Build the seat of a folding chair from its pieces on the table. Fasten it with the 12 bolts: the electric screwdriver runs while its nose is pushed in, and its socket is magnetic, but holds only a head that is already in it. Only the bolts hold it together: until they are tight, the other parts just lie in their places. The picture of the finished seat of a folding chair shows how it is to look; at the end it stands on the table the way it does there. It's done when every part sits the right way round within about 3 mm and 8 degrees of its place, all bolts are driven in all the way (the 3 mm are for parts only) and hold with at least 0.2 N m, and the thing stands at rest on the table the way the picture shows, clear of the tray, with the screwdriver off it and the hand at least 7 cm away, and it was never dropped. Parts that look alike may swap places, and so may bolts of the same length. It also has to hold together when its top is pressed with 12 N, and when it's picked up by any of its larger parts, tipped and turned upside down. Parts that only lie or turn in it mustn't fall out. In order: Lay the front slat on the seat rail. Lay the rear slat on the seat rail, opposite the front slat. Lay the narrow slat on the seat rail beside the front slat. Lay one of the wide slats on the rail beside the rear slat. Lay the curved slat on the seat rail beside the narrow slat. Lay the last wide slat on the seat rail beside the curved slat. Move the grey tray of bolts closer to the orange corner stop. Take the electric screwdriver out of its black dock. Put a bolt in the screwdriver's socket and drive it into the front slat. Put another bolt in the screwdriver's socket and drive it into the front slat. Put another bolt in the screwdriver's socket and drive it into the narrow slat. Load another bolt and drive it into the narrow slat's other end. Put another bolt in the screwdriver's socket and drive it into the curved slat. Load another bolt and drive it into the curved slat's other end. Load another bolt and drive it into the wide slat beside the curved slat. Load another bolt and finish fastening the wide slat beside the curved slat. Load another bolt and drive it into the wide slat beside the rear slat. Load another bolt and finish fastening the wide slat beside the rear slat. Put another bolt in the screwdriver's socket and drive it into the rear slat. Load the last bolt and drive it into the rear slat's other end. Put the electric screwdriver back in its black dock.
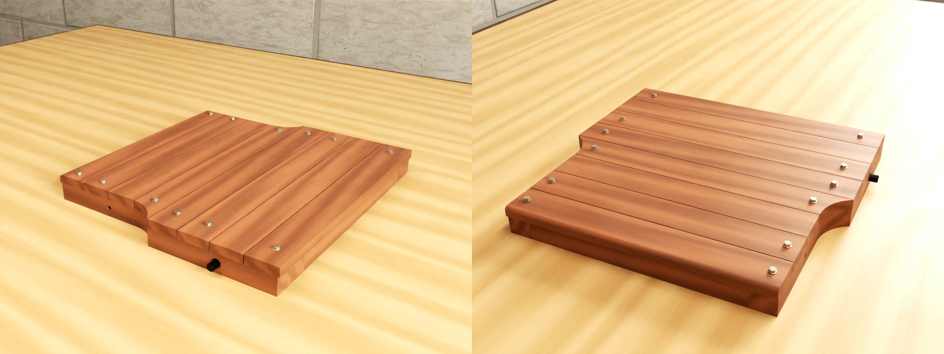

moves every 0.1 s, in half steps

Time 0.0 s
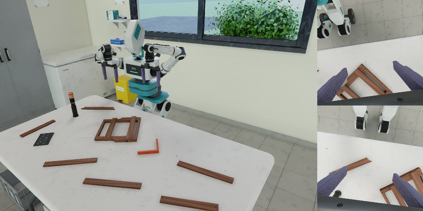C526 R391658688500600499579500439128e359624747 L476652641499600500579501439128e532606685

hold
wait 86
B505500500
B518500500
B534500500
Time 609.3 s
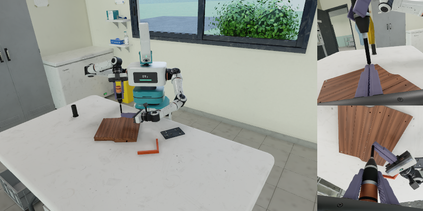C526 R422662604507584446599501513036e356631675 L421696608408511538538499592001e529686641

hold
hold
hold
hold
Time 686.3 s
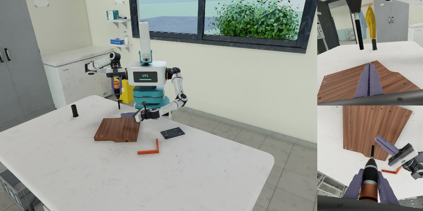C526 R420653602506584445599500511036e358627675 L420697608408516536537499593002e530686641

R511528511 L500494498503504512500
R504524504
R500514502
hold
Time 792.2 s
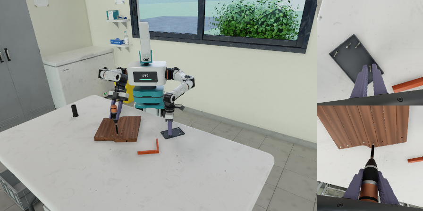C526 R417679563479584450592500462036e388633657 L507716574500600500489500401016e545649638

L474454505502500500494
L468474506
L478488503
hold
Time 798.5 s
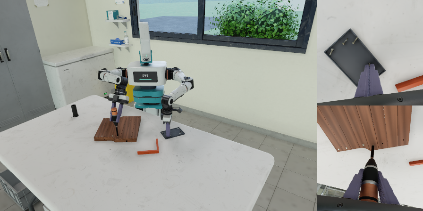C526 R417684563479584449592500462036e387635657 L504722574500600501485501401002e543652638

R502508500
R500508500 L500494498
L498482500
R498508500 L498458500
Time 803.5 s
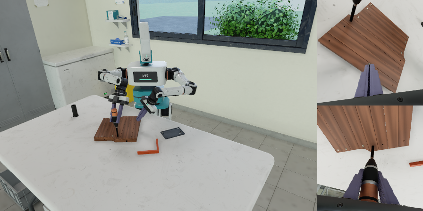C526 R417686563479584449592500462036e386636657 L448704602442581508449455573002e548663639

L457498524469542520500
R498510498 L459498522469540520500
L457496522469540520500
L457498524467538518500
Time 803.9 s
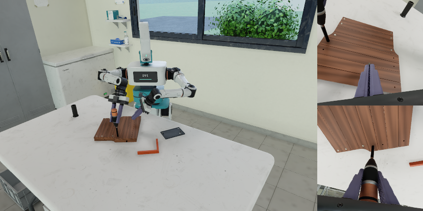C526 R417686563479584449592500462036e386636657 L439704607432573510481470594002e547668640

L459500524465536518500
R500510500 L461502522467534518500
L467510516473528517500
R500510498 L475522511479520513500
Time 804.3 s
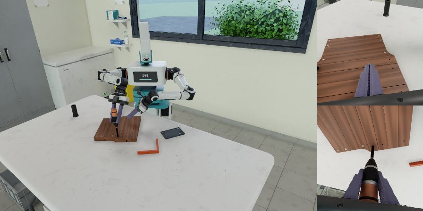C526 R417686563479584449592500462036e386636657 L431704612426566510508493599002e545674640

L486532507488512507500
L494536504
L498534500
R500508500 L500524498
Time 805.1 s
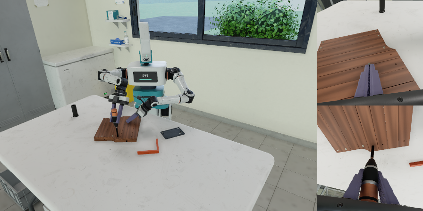C526 R417686563479584449592500462036e386636657 L428713613424564510513499599002e545680642

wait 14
R500506500
R500500500
R500492500
R502480500
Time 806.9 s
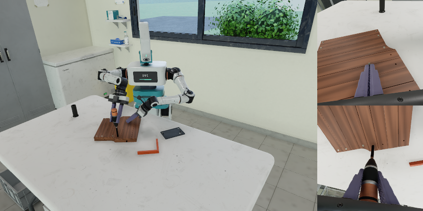C526 R417686563479584449592500462036e386636657 L428713613424564511513499599002e545680642

R502458504502498500500
R501438512500496500500 L500502500
R505434528500490500500 L500492500
R508432544500484500500 L500480500500500500500
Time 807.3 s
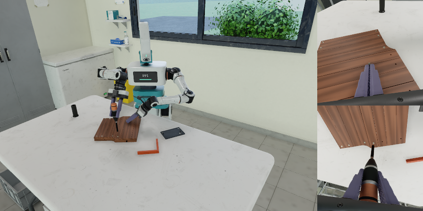C526 R417675566481584449594500465036e385631659 L428713613424564511513499599002e545679641

R509436565502476500500 L496464500502504506500
R510442581502470500500 L492456498503508514500
R507448591502468498500 L486456493507512526500
R507450593502466498500 L482458493510516535500
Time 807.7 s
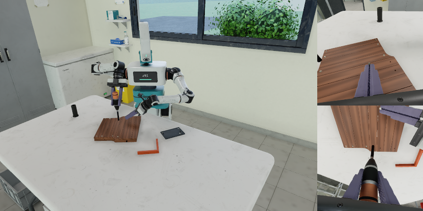C526 R419662582492584446599500486036e371625667 L427704612418555517519498598002e543680641

R509454589502466500500 L479466489512518541500
R510462581500470500500 L479472487512520545500
R509478567500476500500 L481480489512518545500
R505494548500482500500 L482484491510514537500
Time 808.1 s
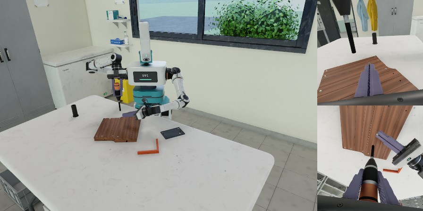C526 R421654599504584445600500508036e360624675 L422698610409525533533498594002e533690643

R504512530500490500500 L488488491507510526500
R503522514500494500500 L492492494503506516500
R502522506 L496496498502502508500
R500514504
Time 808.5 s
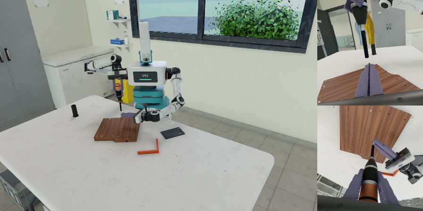C526 R422658603507584446599500513036e356626677 L421696608408511538538499592002e526692644

hold
hold
hold
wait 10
R500500500
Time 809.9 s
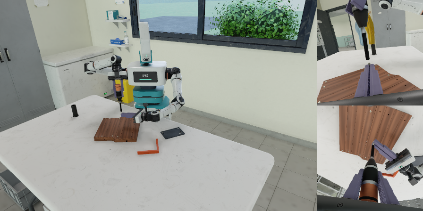C526 R422659604507584446599500513036e356626677 L421696608408511538538499592002e526692644

R500502502
R500506504
R502508504 L500498500
R502512502
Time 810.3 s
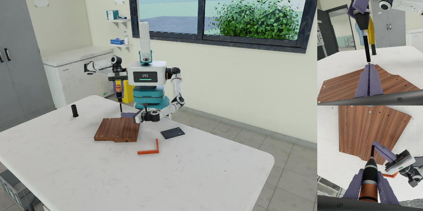C526 R422661604507584446599500513036e356627677 L421695608408511538538499592002e526692644

R500512502
R498510502e496498502
R500512502
R500514500
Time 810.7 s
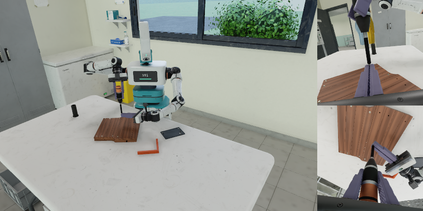C526 R422663604507583445599500513036e355627677 L421696608408512538538499592002e526691644

R500514500
R500512500
hold
hold
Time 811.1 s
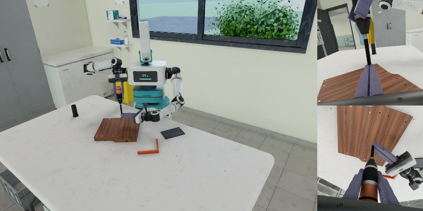C526 R422664604508583445599500513036e355628677 L421696608408512538538499592002e526691644

R502504500
R502502500
R502500502
R500498502
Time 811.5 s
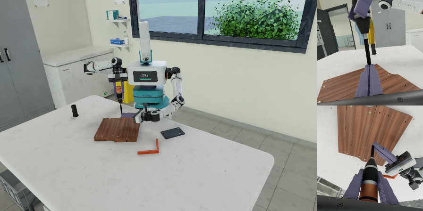C526 R422663604507583445599500513036e355627677 L421696608408511538538500592001e526691644

hold
hold
R500504500
hold
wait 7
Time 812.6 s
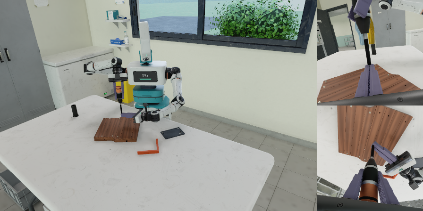C526 R422663604507583445599500513036e355627677 L421696608408511538538499592001e526691644

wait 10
L500498500500500500514
L500498500500500500513
hold
L500498500502500502500
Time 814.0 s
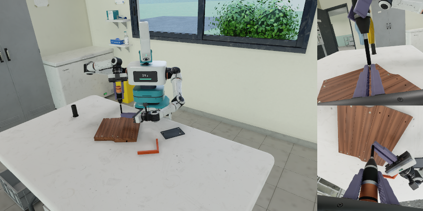C526 R422663604507584446599500514036e355627677 L421696608408511538538500592016e526691644

hold
hold
L506502498
L514502495
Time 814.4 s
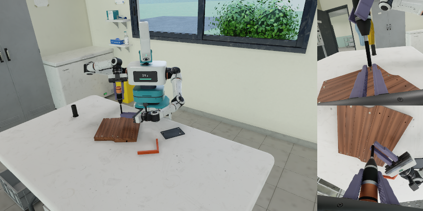C526 R422664604507584446599500513036e355627677 L421695608408510538539499592014e525691644

L525500489498500498500
L537500486496500496500
R500498506500504500500 L549502481492502492496
R499502514500510500500 L561504475485502485500
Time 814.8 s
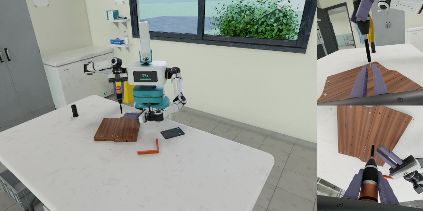C526 R422663605507584446599500512036e355627677 L429696605409515538539501592014e529689643

R497508528502516500500 L569508474477504477500
R494512544502526500500 L574514472470506468506
R491516558502536500500 L574518472466508464500
R490522572502542500500 L576520472464508460500
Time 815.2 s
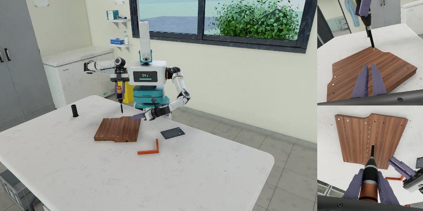C526 R421666613496584446600500493036e355625678 L444698599416541536544511589010e537679640

R490530572500542500500 L578520470464510458500
R493536564500538502500e516482497 L580518470464512458500
R493538548502530502500 L582518470466514458500
R496532532502518500500 L582520472468516458500
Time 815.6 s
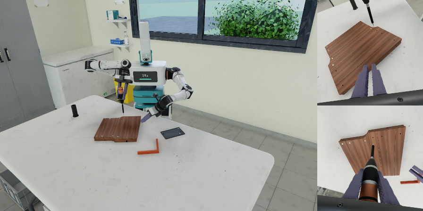C526 R419674627481584449594500466036e359622677 L461703593437573527556519581010e541668638

R497526518500510498500 L580518472470518456500
R498518506 L582516470470518456500
R500510500 L582514466472518456500
L584512466474518455500
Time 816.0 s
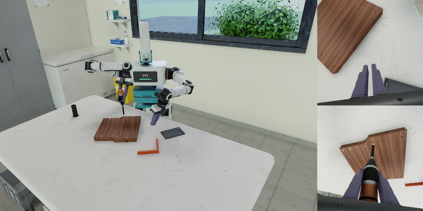C526 R418679629479584450592500462036e359623676 L479707586467593514572515568010e542659637

L576510470476518457500
L565506475480516463500
L551506481485512471500
L535504486491508482500
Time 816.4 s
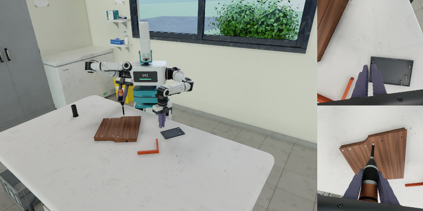C526 R418679629479584450592500462036e359623676 L494708580495600502582503558010e542654637

L520502493495504490500
L508500496498502496500
hold
hold
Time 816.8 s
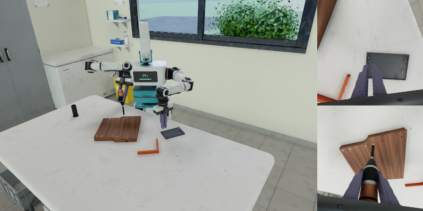C526 R418679629479584450592500462036e359623676 L496709579499600500583501556010e542654637

hold
hold
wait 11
L498508504
L496518508500502500503
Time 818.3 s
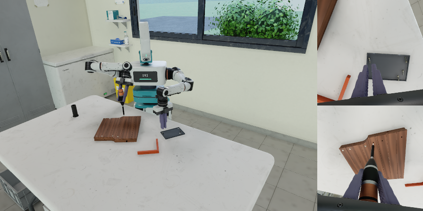C526 R418679629479584450592500462036e359623676 L496710580499600500583501556010e542654637

L491530514
L489540519498502500500
L489540517
L491532512
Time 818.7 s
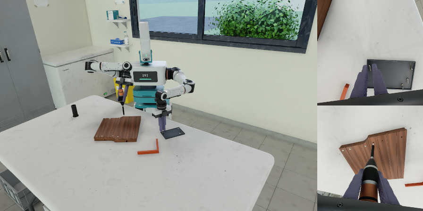C526 R418679629479584450592500462036e359623676 L494718583499600499584501555013e545658638

L496524506
L500518502
L502512500
L500506500
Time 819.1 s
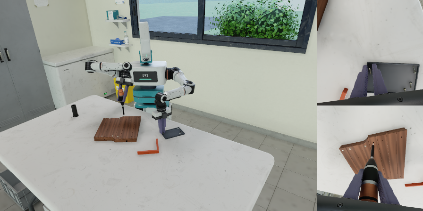C526 R418679629479584450592500462036e359623676 L493721583499600499584501555013e545660638

L500502500
L500502500500500498495
hold
L500502500500500500495
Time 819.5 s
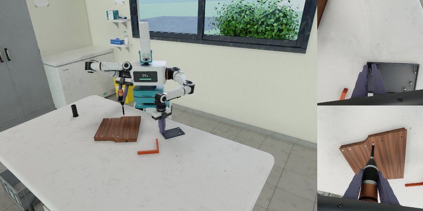C526 R418679629479584450592500462036e359623676 L493721583500600499584500555007e545660638

L500502500500500500497
hold
hold
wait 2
L500502500500502500500
